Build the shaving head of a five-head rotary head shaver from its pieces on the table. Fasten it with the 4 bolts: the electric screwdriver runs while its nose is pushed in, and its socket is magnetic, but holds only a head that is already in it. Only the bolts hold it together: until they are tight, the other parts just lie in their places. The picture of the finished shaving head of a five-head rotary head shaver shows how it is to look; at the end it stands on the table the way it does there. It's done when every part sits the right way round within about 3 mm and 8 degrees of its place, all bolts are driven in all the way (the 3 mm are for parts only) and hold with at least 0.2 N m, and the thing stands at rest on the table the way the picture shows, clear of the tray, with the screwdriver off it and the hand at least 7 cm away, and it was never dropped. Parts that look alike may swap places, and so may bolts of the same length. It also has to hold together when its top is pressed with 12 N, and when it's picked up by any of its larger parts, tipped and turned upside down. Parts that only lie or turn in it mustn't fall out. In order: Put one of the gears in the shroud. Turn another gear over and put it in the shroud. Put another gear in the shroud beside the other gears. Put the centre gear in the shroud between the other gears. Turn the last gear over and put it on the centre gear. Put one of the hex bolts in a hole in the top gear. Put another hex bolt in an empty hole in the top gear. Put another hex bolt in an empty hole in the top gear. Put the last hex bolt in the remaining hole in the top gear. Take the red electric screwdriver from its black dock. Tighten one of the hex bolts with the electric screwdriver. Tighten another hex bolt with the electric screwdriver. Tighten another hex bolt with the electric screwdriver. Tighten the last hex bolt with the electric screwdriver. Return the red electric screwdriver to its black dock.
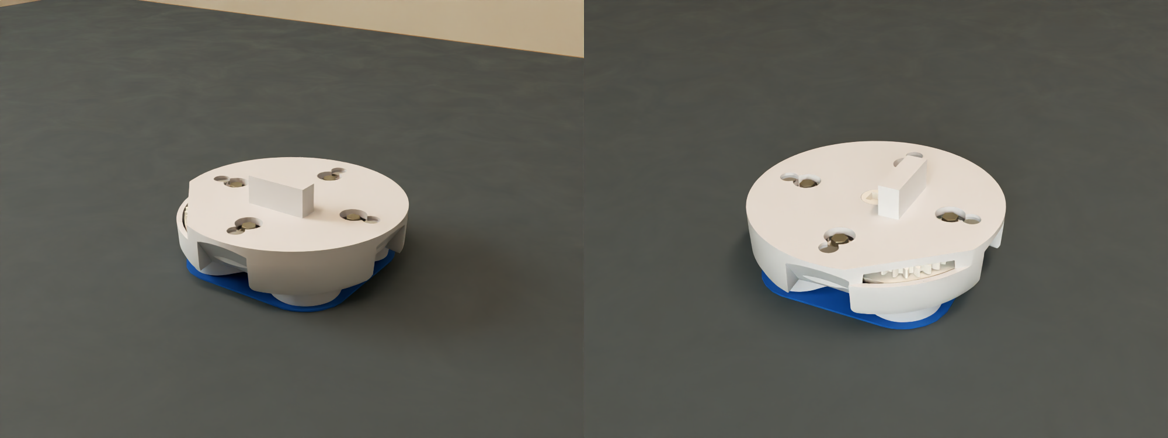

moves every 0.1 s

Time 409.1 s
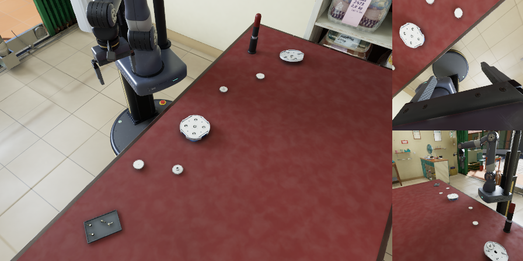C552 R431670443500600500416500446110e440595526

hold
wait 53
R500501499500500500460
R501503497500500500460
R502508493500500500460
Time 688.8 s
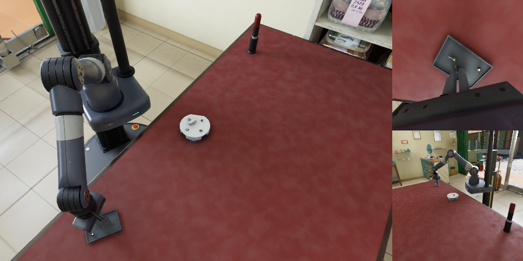C552 R418741340503599510472511405008e407632401

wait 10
R500499501
R500496501
R501491501
R502484503500500501500
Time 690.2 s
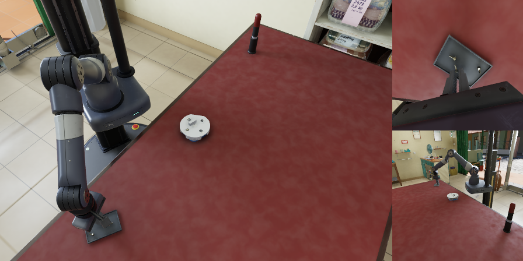C552 R418740340503599510472511405008e408631402

R504478506501502502500
R510477512504504503500
R517480520507506505500
R525485528510509507500
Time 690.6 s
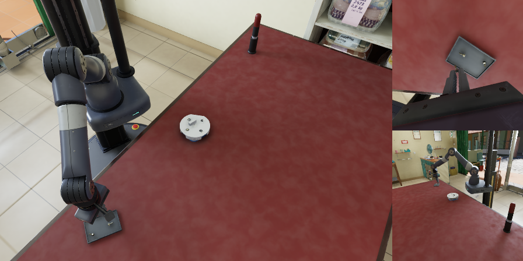C552 R422730345499599516466515407008e411627406

R530490535512511509500
R533493539514513510500
R534494540514513510500
R536494540514513510500
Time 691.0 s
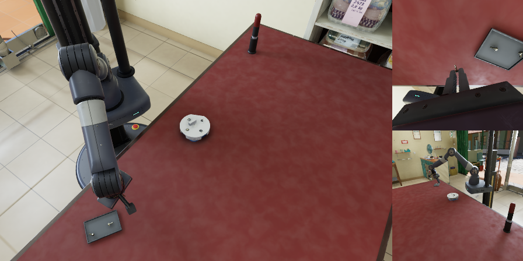C552 R436727361489593535447525419008e420627408

R536494540514513511500
R536495539515514511500
R535495539514514510500
R535495539514513509500
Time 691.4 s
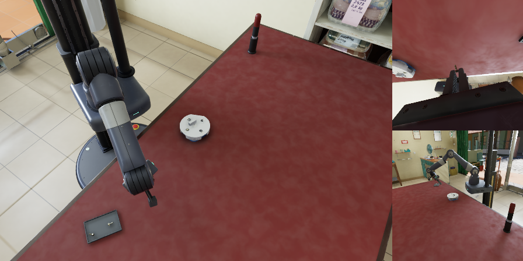C552 R453725378484581557427529438008e431631409

R535495539514513509500
R535495539514514510500
R535495538514513510500
R535495539514513510500
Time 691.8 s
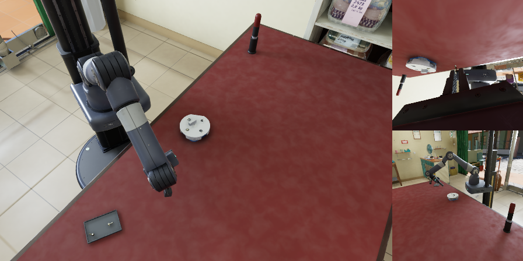C552 R468723395485565575413527459008e440636410

R536495539514514510500
R535495539514514510500
R536495539514514510500
R536495540514514510500
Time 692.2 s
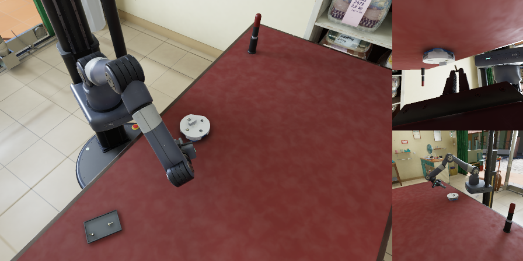C552 R484721412493546589403518483008e448641412

R535495538514514510500
R533497535513514509500
R531500532512513508500
R524505525510510506500
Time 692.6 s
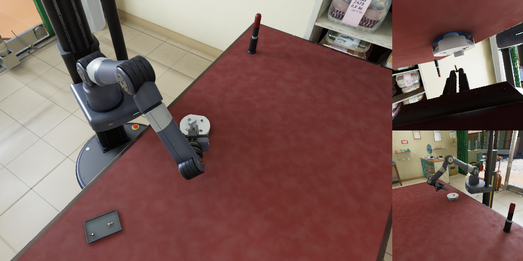C552 R499719428505527596400505504008e454644416

R517510518507507505500
R509513509503505503500
R504514504501502501500
R501511501
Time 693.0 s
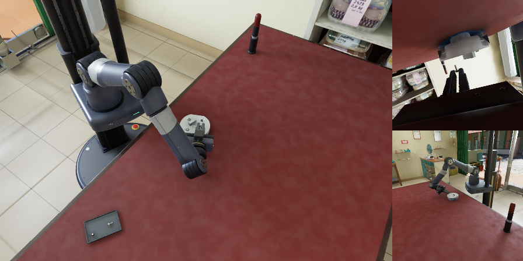C552 R505725433511521597401499511008e458650416

R500507501
hold
hold
hold
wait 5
